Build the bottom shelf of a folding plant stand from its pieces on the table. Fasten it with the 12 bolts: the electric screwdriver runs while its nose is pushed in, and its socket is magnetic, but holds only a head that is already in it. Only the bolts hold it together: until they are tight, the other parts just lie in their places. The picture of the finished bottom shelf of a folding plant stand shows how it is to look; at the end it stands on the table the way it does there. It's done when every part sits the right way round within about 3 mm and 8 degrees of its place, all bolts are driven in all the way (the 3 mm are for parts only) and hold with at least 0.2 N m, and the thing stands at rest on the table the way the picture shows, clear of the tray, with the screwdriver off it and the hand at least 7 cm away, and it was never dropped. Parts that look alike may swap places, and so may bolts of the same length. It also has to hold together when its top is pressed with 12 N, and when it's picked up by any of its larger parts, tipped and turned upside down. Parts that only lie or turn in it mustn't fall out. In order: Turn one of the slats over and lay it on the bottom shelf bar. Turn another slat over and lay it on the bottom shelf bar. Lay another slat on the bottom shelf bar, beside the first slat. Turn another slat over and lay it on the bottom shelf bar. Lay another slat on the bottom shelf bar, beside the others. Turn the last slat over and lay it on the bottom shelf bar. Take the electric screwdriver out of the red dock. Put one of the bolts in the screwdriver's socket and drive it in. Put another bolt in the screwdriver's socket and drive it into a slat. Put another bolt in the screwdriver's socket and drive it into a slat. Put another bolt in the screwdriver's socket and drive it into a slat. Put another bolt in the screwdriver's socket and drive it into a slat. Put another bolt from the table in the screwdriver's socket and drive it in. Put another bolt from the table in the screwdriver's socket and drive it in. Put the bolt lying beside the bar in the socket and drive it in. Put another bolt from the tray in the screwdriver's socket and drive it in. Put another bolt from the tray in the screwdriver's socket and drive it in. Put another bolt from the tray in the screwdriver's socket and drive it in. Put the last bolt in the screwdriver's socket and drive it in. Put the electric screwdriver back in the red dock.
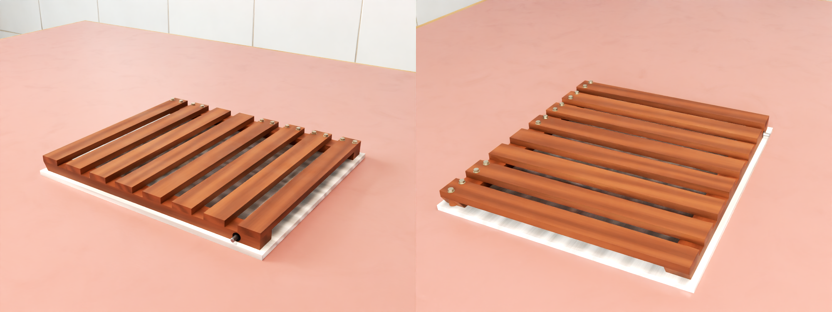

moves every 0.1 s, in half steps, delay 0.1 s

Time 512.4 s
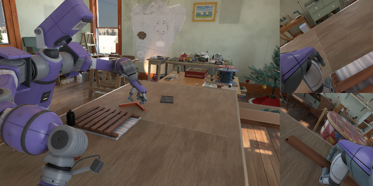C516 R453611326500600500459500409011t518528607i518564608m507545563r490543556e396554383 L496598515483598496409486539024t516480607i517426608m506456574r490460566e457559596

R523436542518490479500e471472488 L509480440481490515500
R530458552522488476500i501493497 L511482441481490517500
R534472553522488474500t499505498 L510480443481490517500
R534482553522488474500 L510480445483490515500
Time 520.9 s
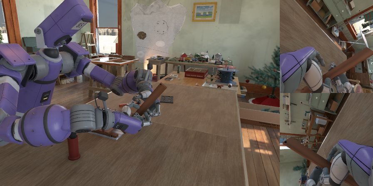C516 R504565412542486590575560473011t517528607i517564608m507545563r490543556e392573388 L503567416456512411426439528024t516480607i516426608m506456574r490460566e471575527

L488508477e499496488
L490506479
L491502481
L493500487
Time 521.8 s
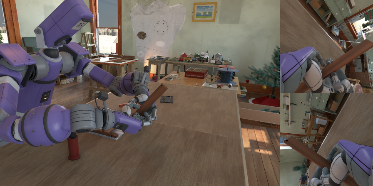C516 R504565412542486590575560473011t518528607i517564608m507545563r490543556e392573388 L500569410456512411427438528022t516479607i517428608m506456574r490460566e470575522

Li501505500
Lt500498500i500505500
Li500505500
Lt500498500i500505500
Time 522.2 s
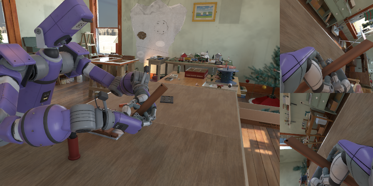C516 R504565412542486590575560473011t518528607i517564608m507545563r490543556e392573388 L500569410456512411427438528014t517474607i517434608m506456574r490460566e470575522

Lt500497500i500500499
Lt500496500
Rt499505498 Lt500500499i501503499
Lt500498498i501506498m500500498r500499499
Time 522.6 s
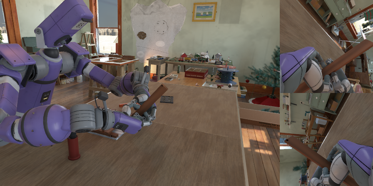C516 R504565412542486590575560473011t518528607i517564608m507545563r490543556e392573387 L500569410456512411427438528012t517472607i517434608m506456574r490460566e470575522

Lt500496497i501509497m500500497r500500497
Lt501495498m500500497
R500500500 Lm500500497r500500497
Lm500500497r500500497
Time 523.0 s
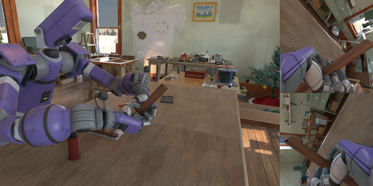C516 R504565412542486590575560473011t518528607i518564608m507545563r490543556e392573388 L500569410456512411427438528011t517472606i518436608m506456571r490460563e470575522

Lm500500497
Lm500500497r500499497
Lm500500497r500499497
Lm500500497
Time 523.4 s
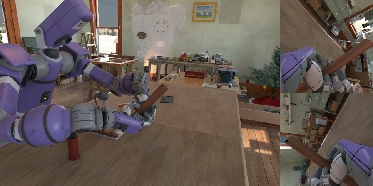C516 R504565412542486590575560473011t518528607i518564608m507545563r490543556e392573387 L500569410456512411427438528011t517472606i517436608m507456567r490459560e470575522

Lm500500497r500499497
hold
Lm500499498
Lr500499499
hold
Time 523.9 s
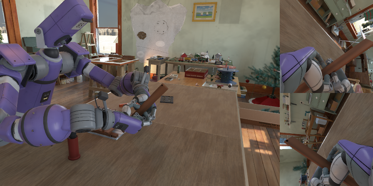C516 R504565412542486590575560473011t518528607i518564608m507545563r490543556e392573388 L500569410456512411427438528011t517472606i517436608m507456564r490458556e470575522

Rt500503499i501497499
Rt500499500i500500501
Ri500501500
Rt500498500i500502500
Rt500497500i500502499 Lt500495498
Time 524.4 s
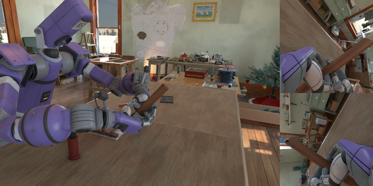C516 R504565412542486590575560473012t518528607i518565609m507545563r490543556e392573388 L500569410456512411427438528011t517472606i517436608m507455563r490457556e470575522

Rt499496500i499503499
Rt499494500i499507499m500499504r500499504
Rm500500506r500498506
Rm500500506r500497507
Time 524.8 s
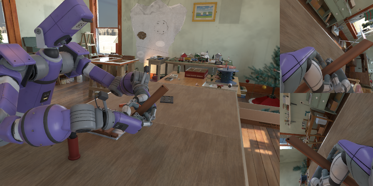C516 R504565412542486590575560473019t517523607i517569608m507544564r490543557e392573388 L500569410456512411427438528011t518472607i518436608m507455563r490457556e470575522

Ri500501500m500500506r500499505
R498500496m499499505r500500504
R497500492m499499504
R491504481
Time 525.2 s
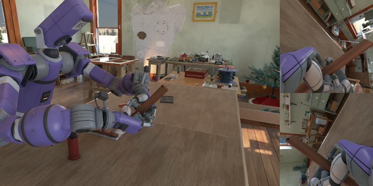C516 R504565411542486590575560473023t517520607i517573607m507544572r490540564e391573387 L500569410456512411427438528011t518472607i518436608m507455563r490457556e470575522

R486506469m500500501
R481506460
R477506454
R476502452 L499502508504502498500
